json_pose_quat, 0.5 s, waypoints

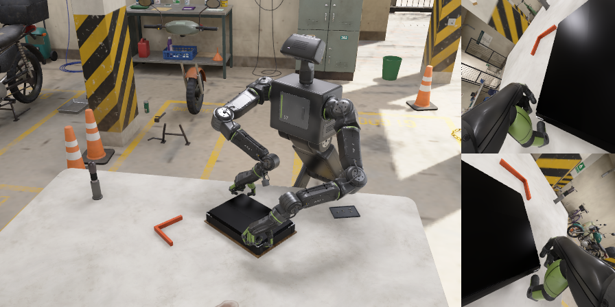R 400 -36 39, -11 -19 -98, 67 -74 7, 25, tips 17 19 107, 16 74 108, 6 43 74, -10 40 66, -21 39 59. L 622 245 40, 20 9 -98, -65 76 -7, 25, tips 16 -20 107, 16 -75 108, 6 -44 74, -10 -40 66, -21 -39 60. Base. Camera 1630 1100 1147, -63 -62 -47, -70 72 -1
{"right": {"position": [0.400, -0.036, 0.039], "rotation": [0.069, 0.928, 0.357, -0.088], "gripper": 0.025, "thumb": [0.017, 0.019, 0.107], "index": [0.016, 0.074, 0.108], "middle": [0.006, 0.043, 0.074], "ring": [-0.010, 0.040, 0.066], "little": [-0.021, 0.039, 0.059]}, "left": {"position": [0.622, 0.245, 0.040], "rotation": [0.110, -0.350, 0.930, 0.006], "gripper": 0.025, "thumb": [0.016, -0.020, 0.107], "index": [0.016, -0.075, 0.108], "middle": [0.006, -0.044, 0.074], "ring": [-0.010, -0.040, 0.066], "little": [-0.021, -0.039, 0.060]}, "base": [0.000, 0.000, 0.000]}

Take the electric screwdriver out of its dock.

{"right": {"position": [0.405, -0.041, 0.078], "rotation": [0.067, 0.913, 0.394, -0.082], "gripper": 0.005, "thumb": [0.018, 0.033, 0.102], "index": [0.019, 0.060, 0.102], "middle": [0.006, 0.043, 0.071], "ring": [-0.010, 0.040, 0.063], "little": [-0.021, 0.039, 0.057]}, "left": {"position": [0.621, 0.245, 0.041], "thumb": [0.017, -0.019, 0.106], "index": [0.017, -0.075, 0.108]}}
